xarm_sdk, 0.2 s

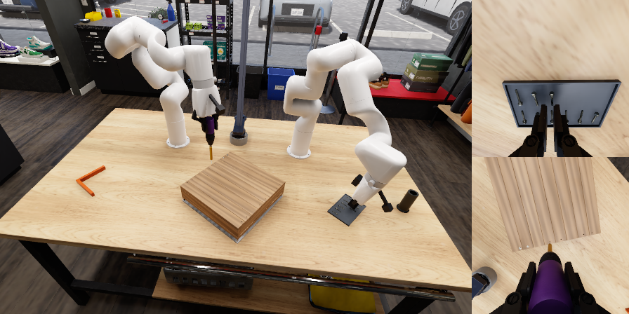R 335 -89 300, 15 13 -98, 68 -73 0, 36. L 429 516 46, -12 -13 -98, 74 -67 0, 8. Camera 1147 87 807, -78 -7 -63, -11 99 3
right.set_servo_cartesian([335.3, -88.6, 299.8, 179.7, -11.4, 43.1])
right.set_gripper_position(344)
left.set_servo_cartesian([428.8, 515.7, 45.6, -179.7, 10.3, 47.8])
left.set_gripper_position(76)

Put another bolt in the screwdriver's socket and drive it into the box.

right.set_servo_cartesian([335.3, -88.6, 301.0, 179.7, -11.4, 43.1])
right.set_gripper_position(0)
left.set_servo_cartesian([428.6, 515.4, 43.6, -179.8, 10.1, 47.9])
left.set_gripper_position(86)
